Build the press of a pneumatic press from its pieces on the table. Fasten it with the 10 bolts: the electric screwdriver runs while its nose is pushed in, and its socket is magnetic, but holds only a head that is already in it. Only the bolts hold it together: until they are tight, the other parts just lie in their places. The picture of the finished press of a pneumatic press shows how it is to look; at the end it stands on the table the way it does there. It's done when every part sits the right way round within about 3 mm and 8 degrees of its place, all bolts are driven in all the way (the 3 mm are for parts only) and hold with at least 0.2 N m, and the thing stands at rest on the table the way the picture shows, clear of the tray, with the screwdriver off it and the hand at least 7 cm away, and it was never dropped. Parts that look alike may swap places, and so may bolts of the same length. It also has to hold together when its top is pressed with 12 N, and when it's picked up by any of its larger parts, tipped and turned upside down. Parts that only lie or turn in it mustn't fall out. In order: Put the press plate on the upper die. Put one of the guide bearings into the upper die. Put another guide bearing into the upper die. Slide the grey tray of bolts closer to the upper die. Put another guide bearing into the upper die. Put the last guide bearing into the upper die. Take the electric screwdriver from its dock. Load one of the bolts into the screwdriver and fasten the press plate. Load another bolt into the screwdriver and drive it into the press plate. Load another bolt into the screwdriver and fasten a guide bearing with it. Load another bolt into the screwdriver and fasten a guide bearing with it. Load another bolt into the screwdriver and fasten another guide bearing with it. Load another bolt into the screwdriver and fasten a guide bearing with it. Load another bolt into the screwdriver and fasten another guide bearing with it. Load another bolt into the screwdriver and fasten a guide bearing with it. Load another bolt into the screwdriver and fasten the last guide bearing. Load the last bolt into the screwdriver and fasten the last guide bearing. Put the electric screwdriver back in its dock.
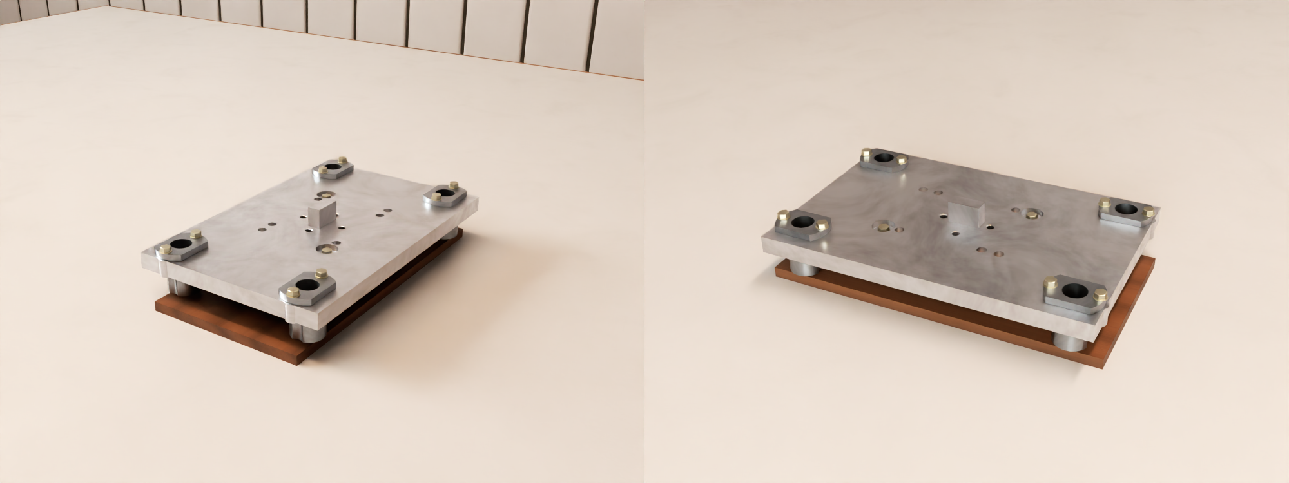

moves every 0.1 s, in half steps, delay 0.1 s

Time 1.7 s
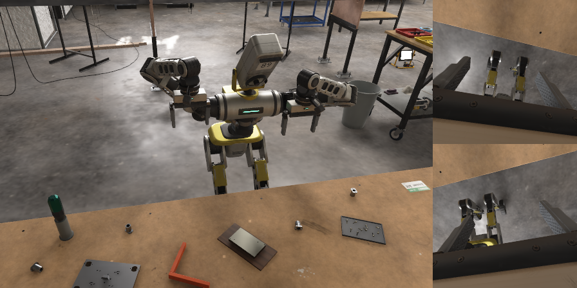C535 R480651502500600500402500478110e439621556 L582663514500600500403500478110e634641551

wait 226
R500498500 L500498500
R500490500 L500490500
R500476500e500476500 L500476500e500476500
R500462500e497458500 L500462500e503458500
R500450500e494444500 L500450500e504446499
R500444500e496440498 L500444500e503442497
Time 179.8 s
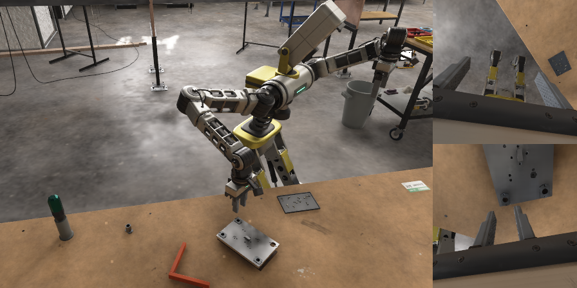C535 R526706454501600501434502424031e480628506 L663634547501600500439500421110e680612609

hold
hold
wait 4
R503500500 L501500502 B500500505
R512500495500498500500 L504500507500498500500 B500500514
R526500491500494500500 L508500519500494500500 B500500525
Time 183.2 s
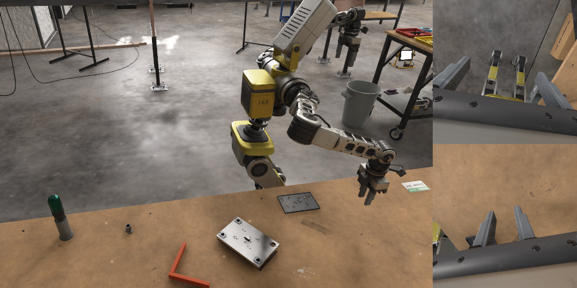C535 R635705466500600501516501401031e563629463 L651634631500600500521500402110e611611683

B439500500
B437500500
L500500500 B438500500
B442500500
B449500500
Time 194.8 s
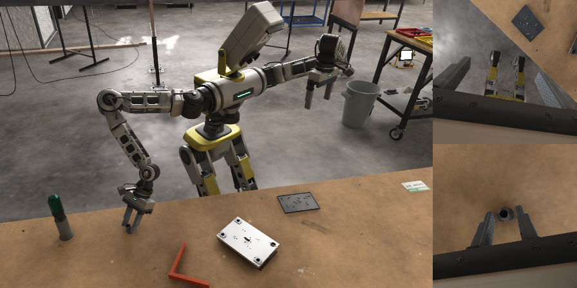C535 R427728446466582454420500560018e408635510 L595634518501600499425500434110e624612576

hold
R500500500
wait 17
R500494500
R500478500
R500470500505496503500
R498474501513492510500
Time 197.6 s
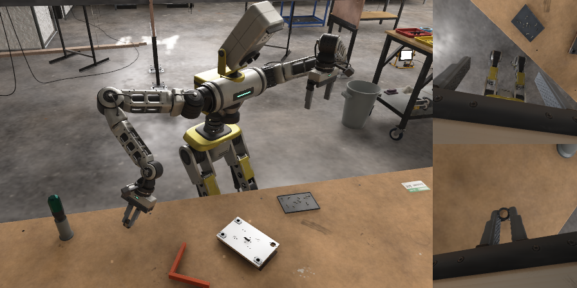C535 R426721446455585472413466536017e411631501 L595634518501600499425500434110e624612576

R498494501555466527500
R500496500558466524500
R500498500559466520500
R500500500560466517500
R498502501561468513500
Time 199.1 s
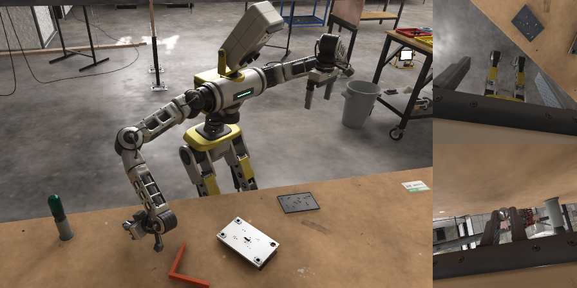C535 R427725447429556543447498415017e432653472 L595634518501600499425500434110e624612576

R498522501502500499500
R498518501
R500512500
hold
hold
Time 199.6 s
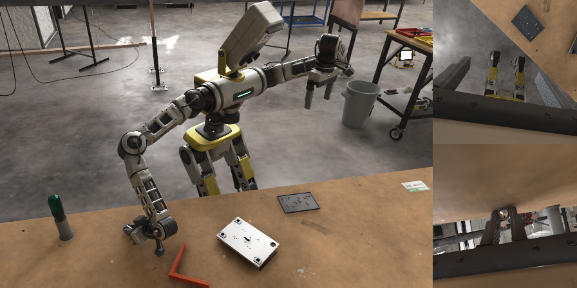C535 R427729447429555544447500415017e434655471 L596634518501600499425500434110e624612576

hold
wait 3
R502504499500500500527
hold
hold
hold
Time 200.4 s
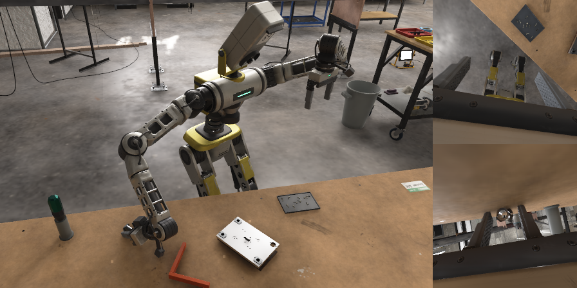C535 R427729446429555544448500415043e434655471 L596634518501600499425500434110e624612576

hold
R500504503
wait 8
R500494503499500498500
R500476503
R498466501494500490500
R497474503485500476500
R493486504476500460505
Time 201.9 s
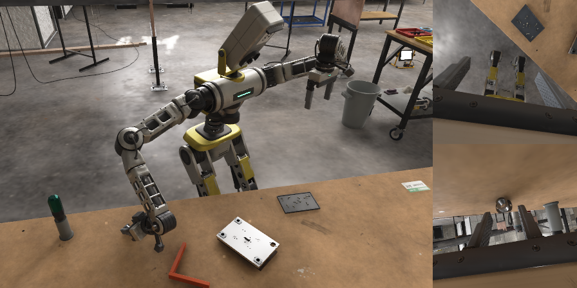C535 R426724447434563540448500415044e429649475 L596634518501600499425500434110e624612576

R491494505469500448500e432430571
R494496505464502439500
R495496504462502437500e438436600
R496492501462500437500
R497492503462500437500
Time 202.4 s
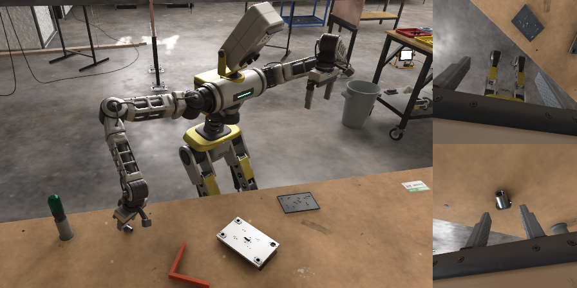C535 R425722448478597513448500415049e412632498 L595634518501600499425500434110e624612576

R496490501464500439503e462488609
R496488501463500442500
R496488501470500449496
R497490503476500460500
R498492501482500470500
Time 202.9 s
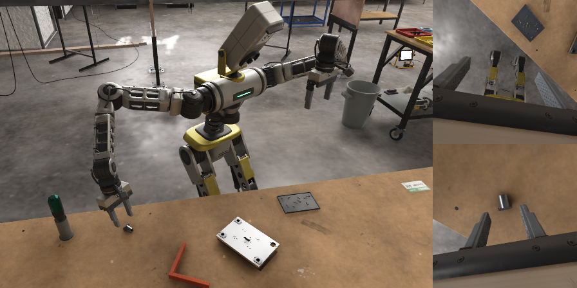C535 R424719448526595484447500415048e405635522 L595634518501600499425500434110e624612576

R498494501487500479500
R500494500490500485500
R500496500494500490500
R498498501496500493500
hold
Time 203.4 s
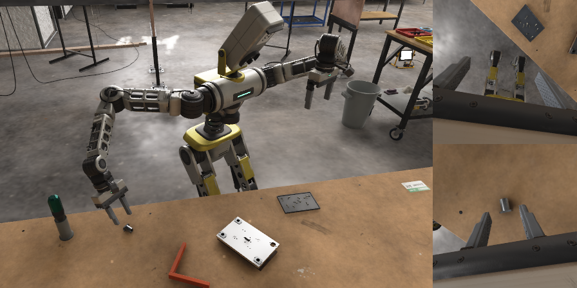C535 R423718449538589476447500415048e404641528 L596634518501600499425500434110e624612576

R500500500
hold
hold
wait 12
R500504500500500500496
R500518500
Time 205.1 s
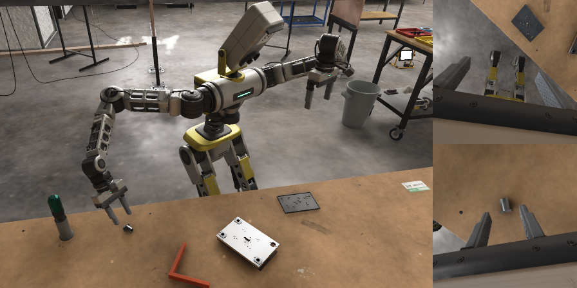C535 R423718449539589476447500415044e404641529 L595634518501600499425500434110e624612576

R498532501500500500496
R500540503
R500538503
R500532500
R499524498
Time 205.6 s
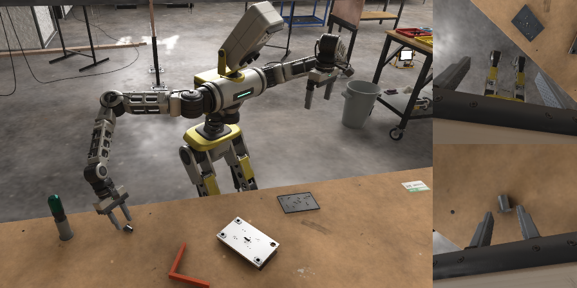C535 R423727449539589476447500415040e404645526 L595634518501600499425500434110e624612576

R500518500
R498512501
R500506500
hold
R500502500500498500460
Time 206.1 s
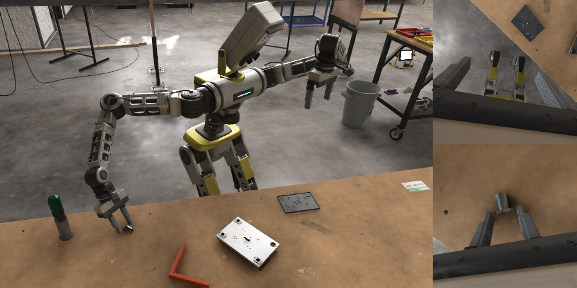C535 R423730449539589476447500415040e404646526 L595634518501600499425500434110e624612576

hold
hold
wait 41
R501500502
R503486500
R506470500498500501500
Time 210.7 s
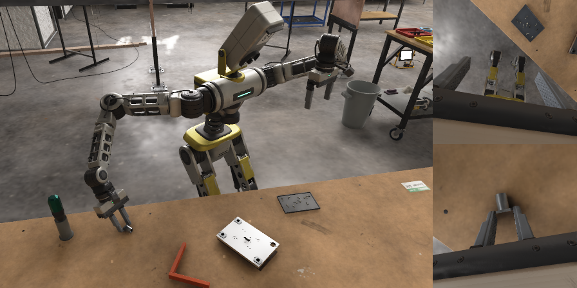C535 R423730449539589476448500415029e404646526 L595634518501600499425500434110e624612576

R514462498497498505500
R529466494494494508500
R553472489486490515500
R576478485481486521500
R591480483478482527500
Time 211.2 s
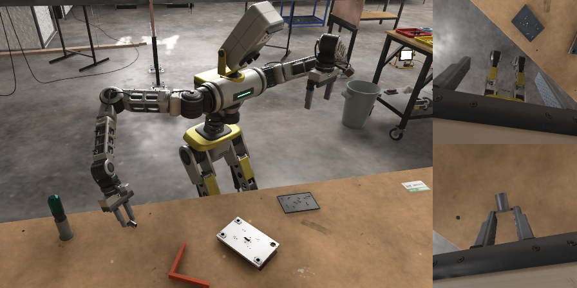C535 R432721447532590471453489412029e405637526 L595634518501600499425500434110e624612576

R596480483478480527500e509460455
R599480486478480527500
R596482483478482527500e508510448
R595484482479482528500
R594482480479482531500
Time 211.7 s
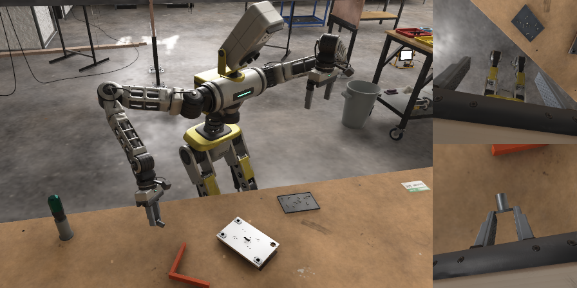C535 R455717444517590459473465410029e407632515 L596634518501600499425500434110e624612576

R592482482480482533500
R592484482482484534500
R595486482485484534500
R598486485485484534500
R595488485487484534500
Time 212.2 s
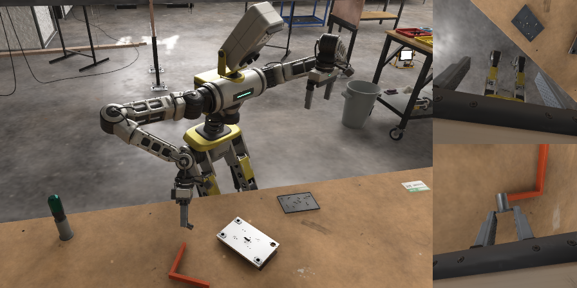C535 R483712439497583445505445417029e422644482 L595634518501600499425500434110e624612576

R595488485489484536500e616536396
R595488485490484538500
R596488486490486538500
R595492488491486539500e641524440
R597492488493486538500
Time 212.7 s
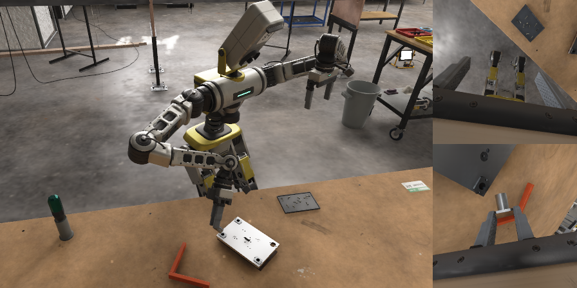C535 R509709435478573436535444425029e455652459 L596634518501600499425500434110e624612576

R598492485494488539500
R598492485496490538500
R597496488497490539500e642490503
R597496488497490539500e646470514
R593494489497490537500e641462527
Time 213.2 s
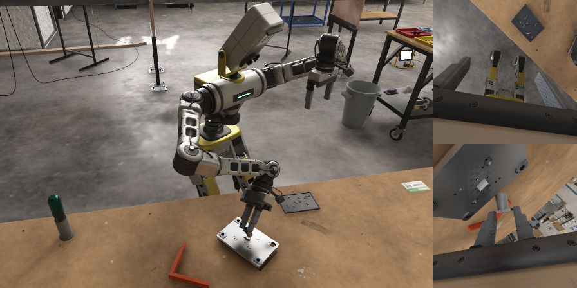C535 R535707431460559430561460431029e494651457 L595634518501600499425500434110e624612576

R585496488497492534500 Le500500500
R563500491500494524500
R539514496500496516500
R520522499499496508500
R510520499
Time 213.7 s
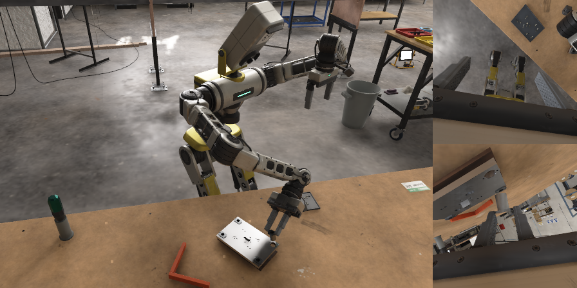C535 R552708428451547427572475435029e515651464 L595634518501600499425500434110e624612576

R504518499
R502514499501500502500
R500508500
R500504500500500500500
hold
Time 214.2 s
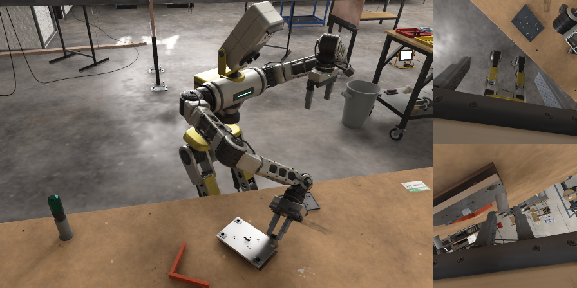C535 R553712428450546427573476436029e516653465 L596634518501600499425500434110e624612576

R500500500
hold
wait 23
R498502504500498500500
R497506505
R497508505502498499500
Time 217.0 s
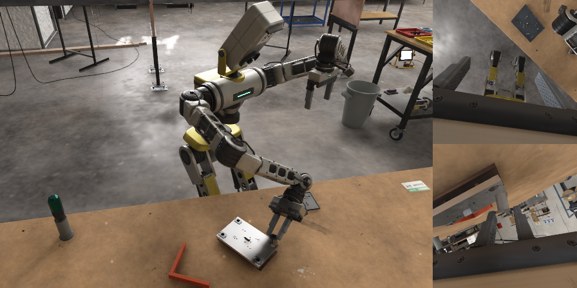C535 R552713429451546426573476437029e516653465 L595634518501600499425500434110e624612576

R498508501
R500508500
R500508500
R500506500
R500506500
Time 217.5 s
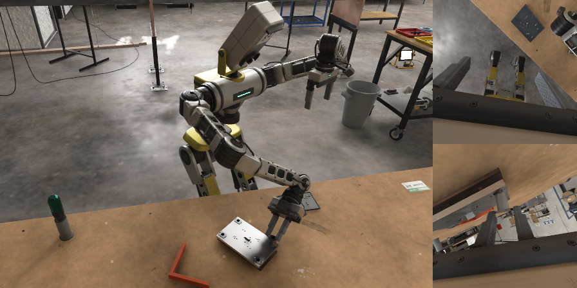C535 R552715429452547426574476437029e515654465 L595634518501600499425500434110e624612576

hold
R498504501
hold
R498502501
R498502501
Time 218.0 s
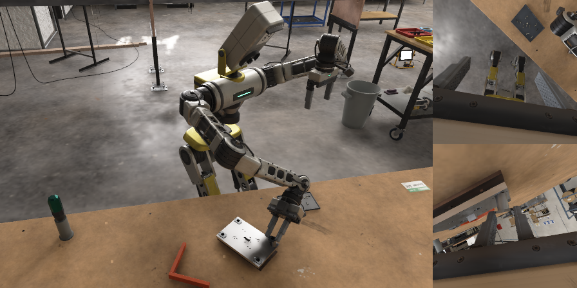C535 R552716429452547426574476437029e515655465 L595634518501600499425500434110e624612576

R498502501501500502500
R500500500504500505500
R501500502506500508500
R503500500508500509500
R502502499508500509500
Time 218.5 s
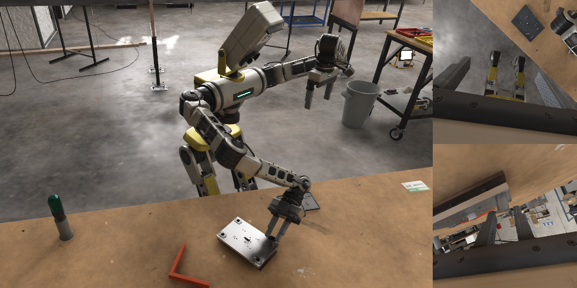C535 R552716429450548428575482436029e516655466 L596634518501600499425500434110e624612576

R502502499509500511500
R502502499510500512500
R503502497510500512500
R503504497509500511500
R502502499505500506500
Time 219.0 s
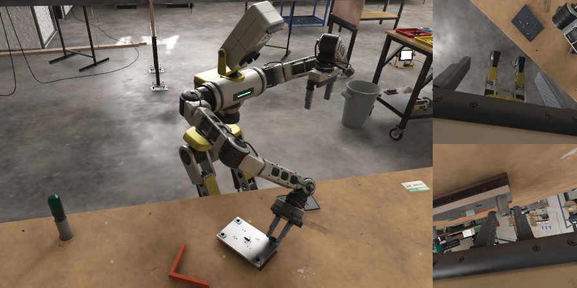C535 R553717429445549432576495435029e519656468 L595634518501600499425500434110e624612576

hold
hold
hold
R500500500501500502500
hold
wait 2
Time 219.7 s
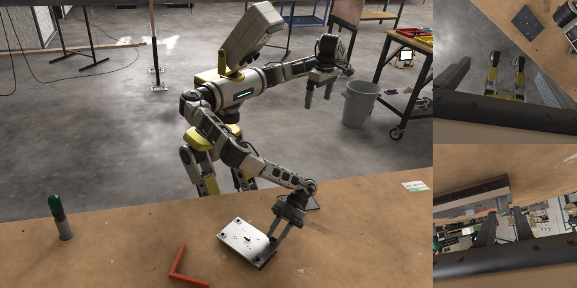C535 R553717429444549433576497435029e520656468 L595634518501600499425500434110e624612576

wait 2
R502504499503500503500
R502510499504500505500
R502514499503500503500
R500516500
R500514500
R500510500
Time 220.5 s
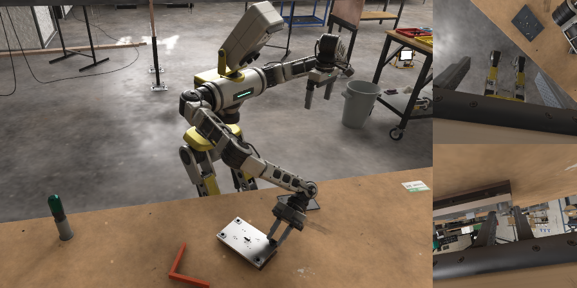C535 R553720428443549434576500435029e521659470 L595634518501600499425500434110e624612576

hold
hold
hold
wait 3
R500500500500500500514
R500500500500500500511
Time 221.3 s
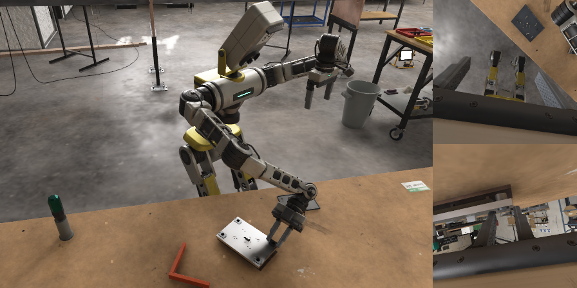C535 R553721428443549434576500435043e521659470 L595634518501600499425500434110e624612576

hold
hold
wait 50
R501494502
R504480505
R501464507
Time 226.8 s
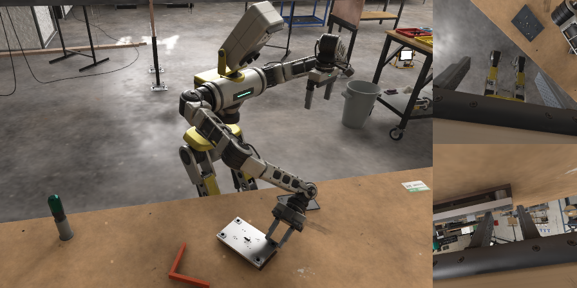C535 R554719429443549434576500435040e521658470 L595634518501600499425500434110e624612576

R495458510500502497500
R484458509499506493505e476464478
R464458507498510486500e460452468
R440460507496514480500e441438461
R416464506495518475500e418434460
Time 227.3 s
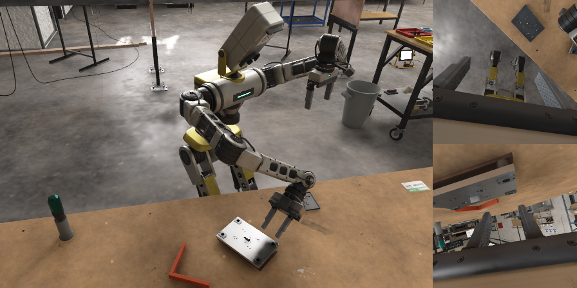C535 R546708431444553436571491430045e512647462 L596634518501600499425500434110e624612576

R403470507494520471500
R399474505495522470500
R399476505497522469505e378472478
R400472504495522470500
R399472505495524470500
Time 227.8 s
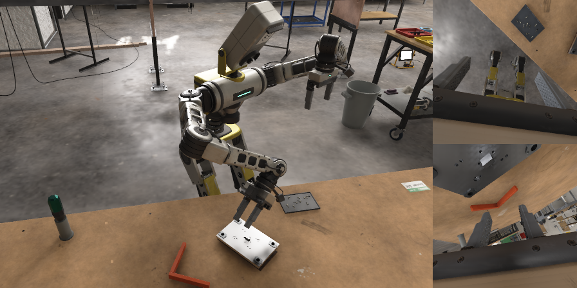C535 R520700433450565443552470420050e481637455 L596635518501600499425500434110e624613576

R399472505497526471500
R399476505498526473500
R399476505498526473500
R399476505497526471503
R399478505498526473500
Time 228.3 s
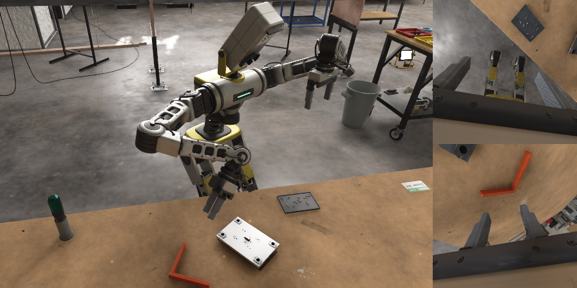C535 R496694434456576451525458413050e453637460 L596634518501600499425500434110e624612576

R399480505499528474500
R399480505499530474500
R399480505500530476504
R398480503499530477500
R398482503500530479500
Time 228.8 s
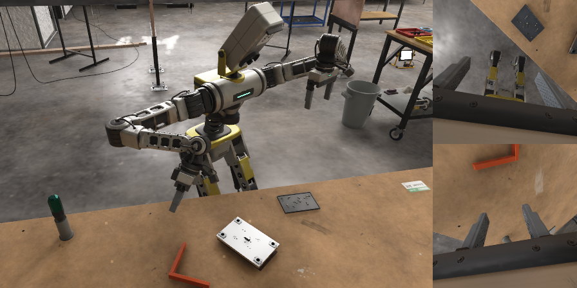C535 R466687435466586462487455411057e419649485 L595634518501600499425500434110e624612576

R399484505502530477500
R399484505503532479503e461518578
R397484506503532479500e467496573
R397486506503532479500e471480567
R397488506504534480500e475474560
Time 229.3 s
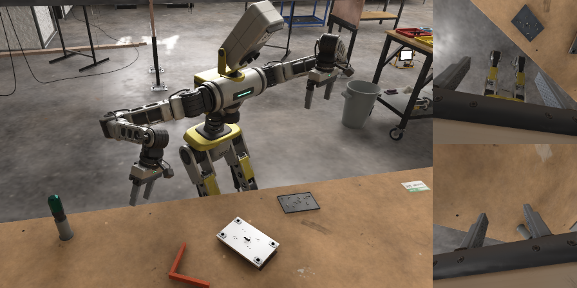C535 R438683437475593473454464419060e409652506 L596634518501600499425500434110e624612576

R398486503506534482500e483470548
R398488503506534482500
R397492506506534482504e492480531
R399494508507534484500
R399492508507534486497
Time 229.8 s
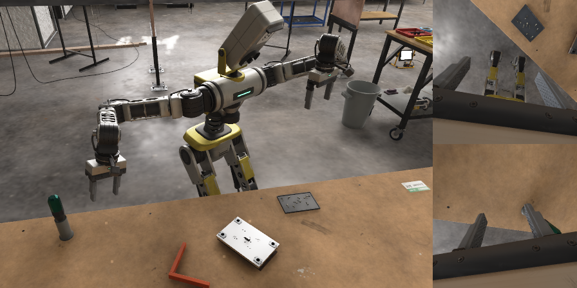C535 R413681438484597484428477435064e406647514 L595634518501600499425500434110e624612576

R397492506507534486500
R397494506510534487500
R403496504510534487500
R412496502508532488500
R428496501506524492500
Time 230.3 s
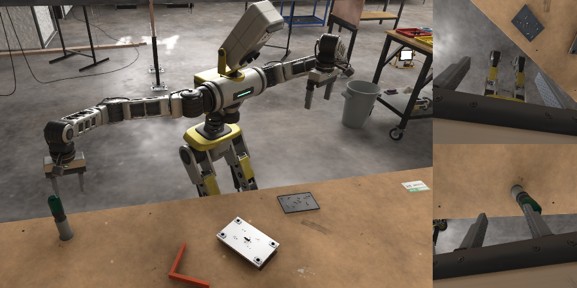C535 R384679440496600496408494462061e407643509 L595634518501600499425500434110e624612576

R446498501506518495500
R463498500505514496500
R474498501503510497500
R482498500502506499500
R487498500500504500500
